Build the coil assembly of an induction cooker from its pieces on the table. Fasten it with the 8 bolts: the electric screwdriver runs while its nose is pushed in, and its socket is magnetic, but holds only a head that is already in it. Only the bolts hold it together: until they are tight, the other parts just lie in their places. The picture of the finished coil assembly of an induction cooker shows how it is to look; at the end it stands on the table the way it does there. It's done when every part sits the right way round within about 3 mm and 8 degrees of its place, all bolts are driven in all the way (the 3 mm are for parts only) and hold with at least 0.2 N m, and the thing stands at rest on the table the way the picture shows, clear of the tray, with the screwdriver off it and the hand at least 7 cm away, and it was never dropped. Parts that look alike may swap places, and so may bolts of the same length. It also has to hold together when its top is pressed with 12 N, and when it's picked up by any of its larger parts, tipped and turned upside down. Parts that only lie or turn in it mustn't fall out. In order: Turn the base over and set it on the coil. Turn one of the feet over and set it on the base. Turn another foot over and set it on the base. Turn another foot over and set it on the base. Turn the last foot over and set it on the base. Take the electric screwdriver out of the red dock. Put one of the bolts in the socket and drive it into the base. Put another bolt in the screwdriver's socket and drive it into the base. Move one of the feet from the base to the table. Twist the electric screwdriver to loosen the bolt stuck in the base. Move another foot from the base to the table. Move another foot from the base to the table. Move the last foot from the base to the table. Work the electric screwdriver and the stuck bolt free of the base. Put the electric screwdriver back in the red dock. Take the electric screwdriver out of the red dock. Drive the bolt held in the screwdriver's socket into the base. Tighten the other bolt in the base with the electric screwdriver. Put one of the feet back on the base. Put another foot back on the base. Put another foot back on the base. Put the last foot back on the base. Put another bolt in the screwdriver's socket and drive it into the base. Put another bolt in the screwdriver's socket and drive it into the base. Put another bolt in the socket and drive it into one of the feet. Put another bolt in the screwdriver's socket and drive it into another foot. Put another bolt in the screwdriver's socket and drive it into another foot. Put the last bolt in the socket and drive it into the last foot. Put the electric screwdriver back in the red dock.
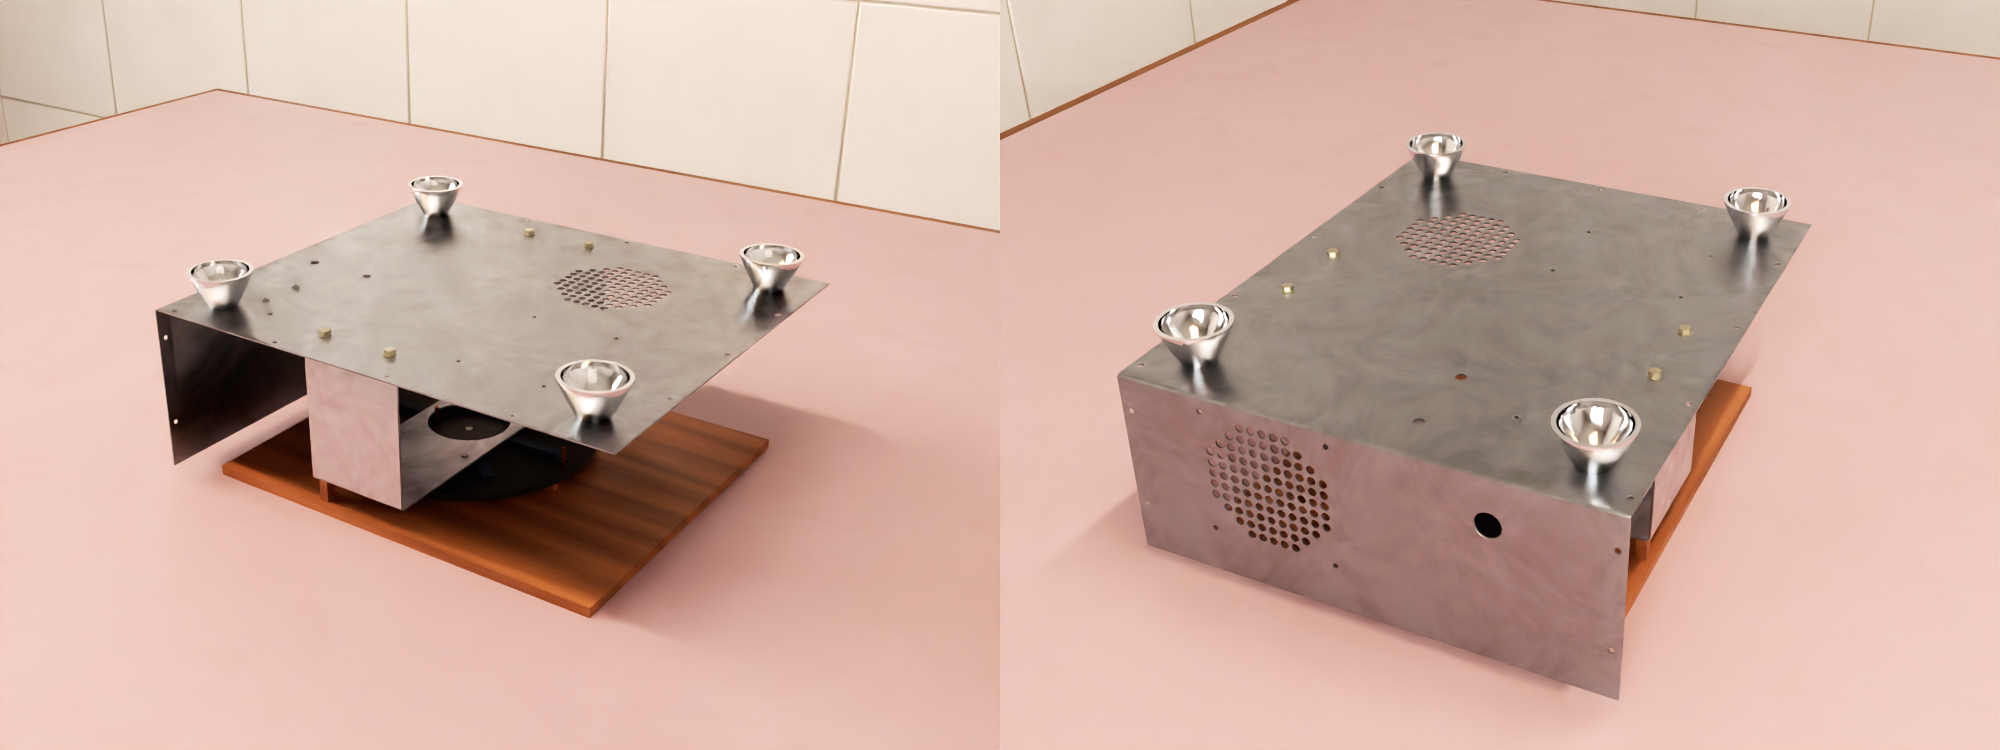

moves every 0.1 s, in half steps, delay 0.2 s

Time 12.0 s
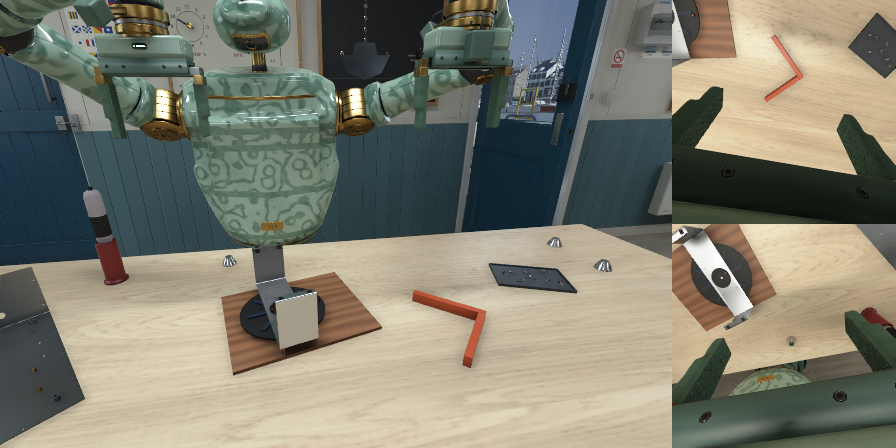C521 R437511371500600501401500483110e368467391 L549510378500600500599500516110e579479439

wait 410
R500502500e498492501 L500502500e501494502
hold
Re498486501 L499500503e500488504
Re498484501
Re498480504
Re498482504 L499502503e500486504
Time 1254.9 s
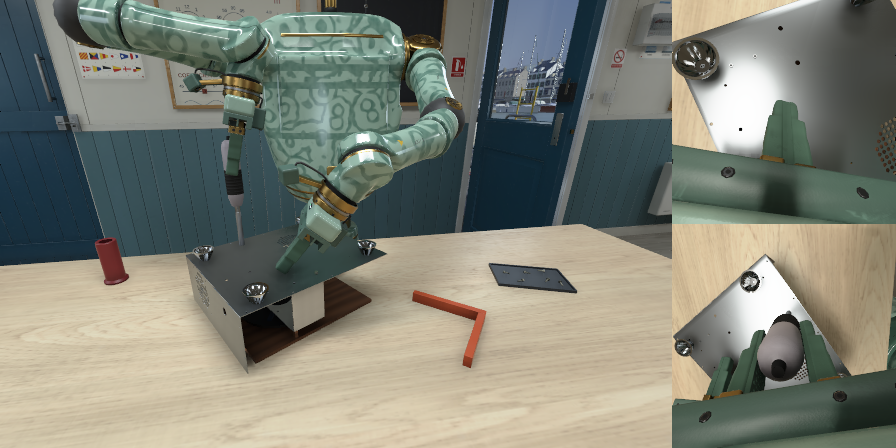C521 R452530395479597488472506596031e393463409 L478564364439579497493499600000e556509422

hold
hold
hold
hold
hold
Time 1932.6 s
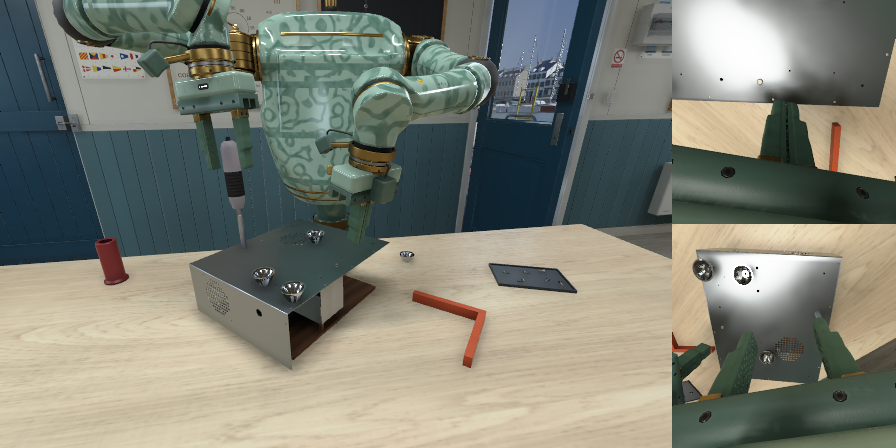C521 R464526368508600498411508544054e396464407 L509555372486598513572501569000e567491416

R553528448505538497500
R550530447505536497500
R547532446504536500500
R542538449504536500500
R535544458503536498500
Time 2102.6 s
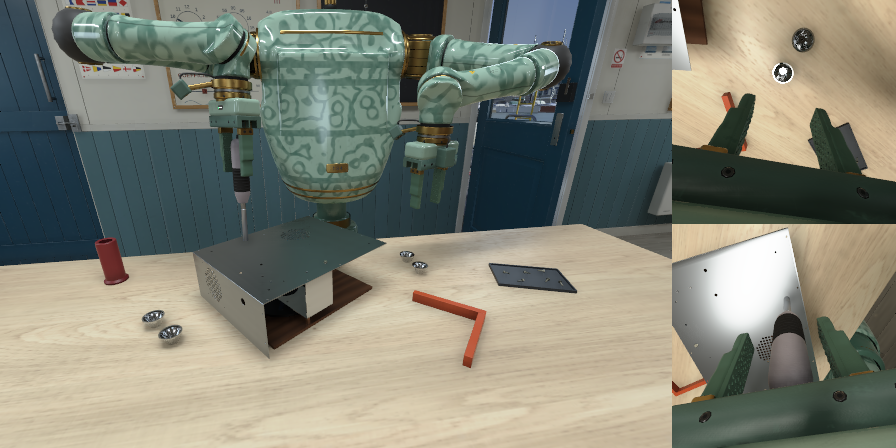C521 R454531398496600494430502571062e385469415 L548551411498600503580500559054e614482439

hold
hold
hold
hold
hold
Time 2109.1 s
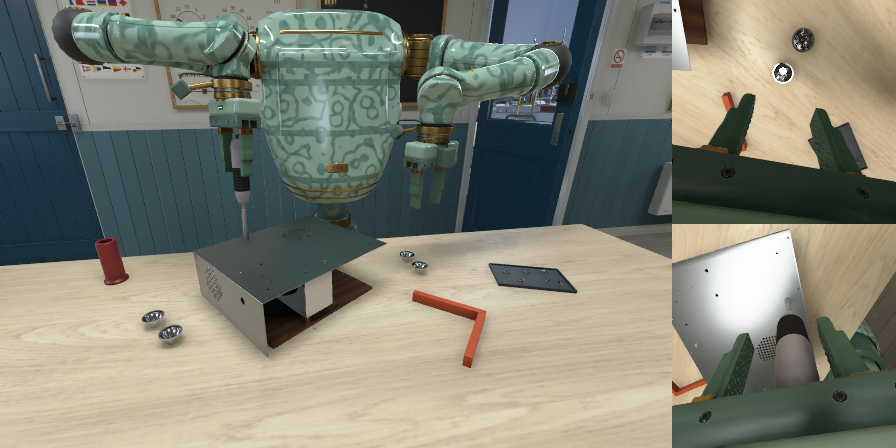C521 R454531398496600494430502571062e385469415 L548551411498600503580500559054e614482439

hold
hold
hold
hold
hold
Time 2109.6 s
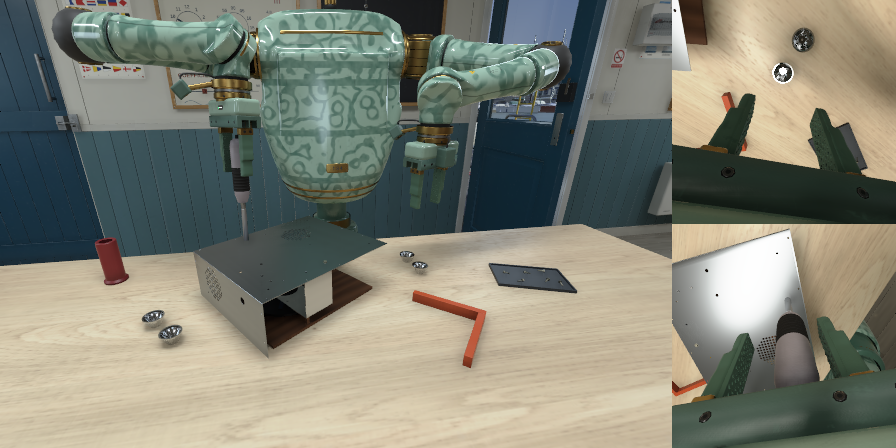C521 R454531398496600494430502571062e385469415 L548551411498600503580500559054e614482439

hold
hold
hold
hold
hold
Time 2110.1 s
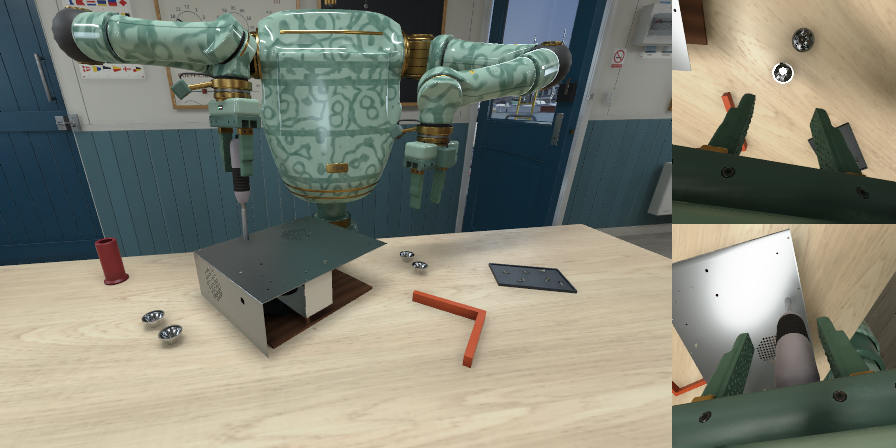C521 R454531398496600494430502571062e385469415 L548551411498600503580500559054e614482439

hold
hold
hold
hold
hold
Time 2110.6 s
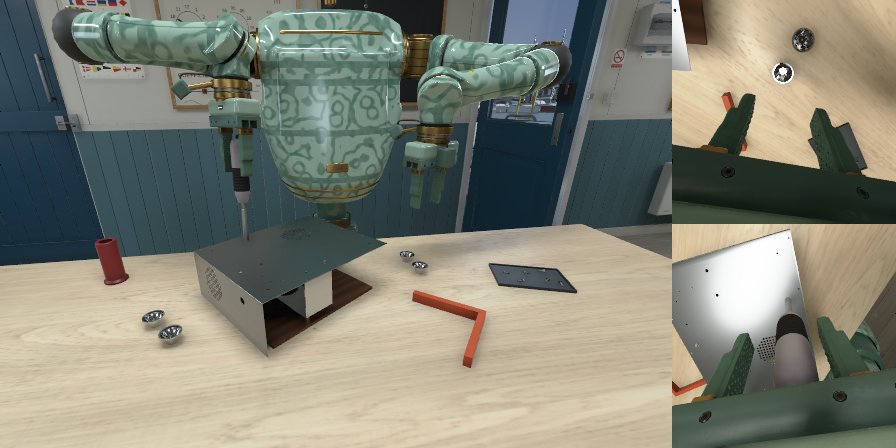C521 R454531398496600494430502571062e385469415 L548551411498600503580500559054e614482439

hold
hold
hold
hold
hold
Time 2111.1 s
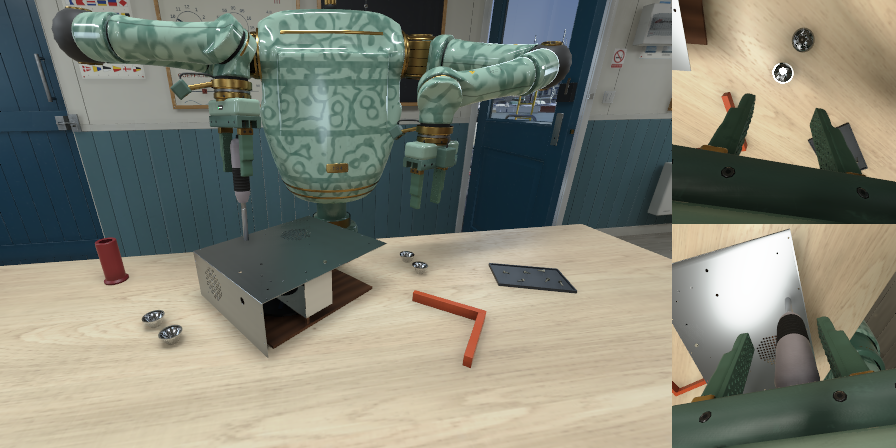C521 R454531398496600494430502571062e385469415 L548551411498600503580500559054e614482439

hold
hold
hold
hold
hold
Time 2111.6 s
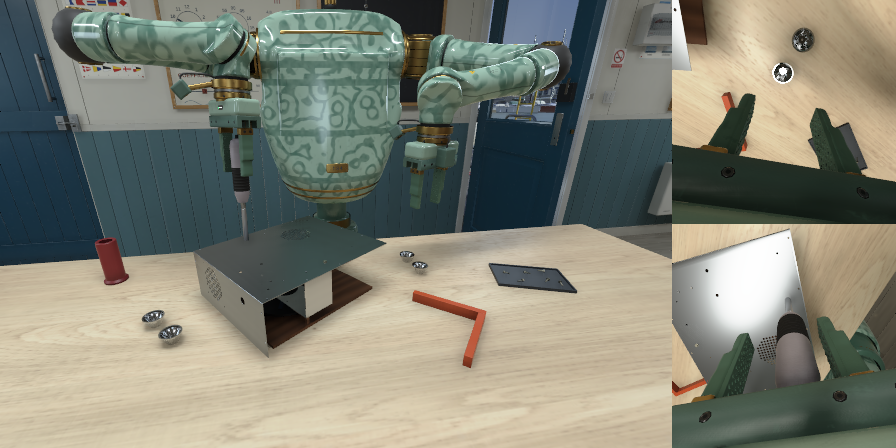C521 R454531398496600494430502571062e385469415 L548551411498600503580500559054e614482439

hold
hold
hold
hold
hold
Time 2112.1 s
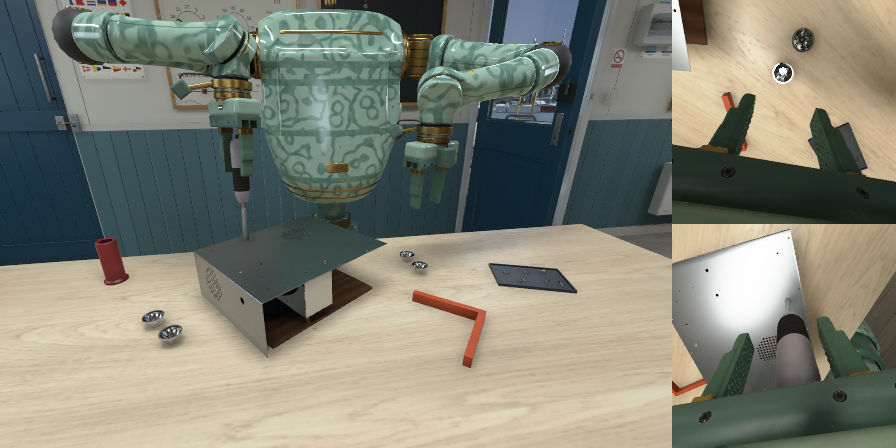C521 R454531398496600494430502571062e385469415 L548551411498600503580500559054e614482439

hold
hold
hold
hold
hold
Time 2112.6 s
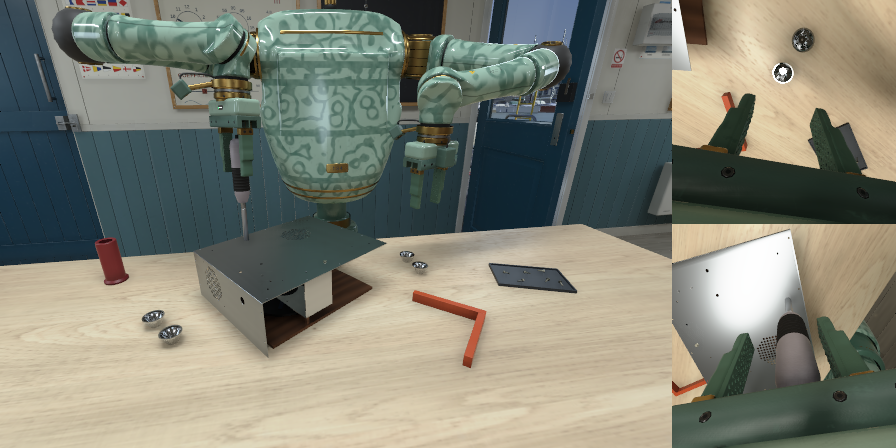C521 R454531398496600494430502571062e385469415 L548551411498600503580500559054e614482439

hold
hold
hold
hold
hold
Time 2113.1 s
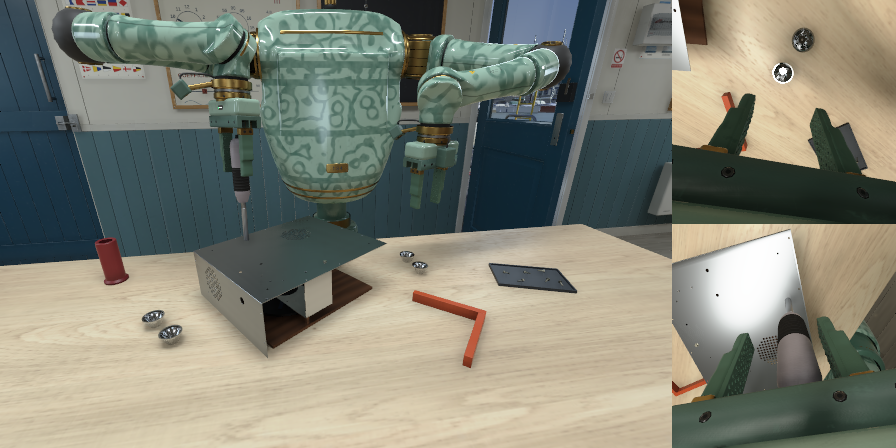C521 R454531398496600494430502571062e385469415 L548551411498600503580500559054e614482439

hold
hold
hold
hold
hold
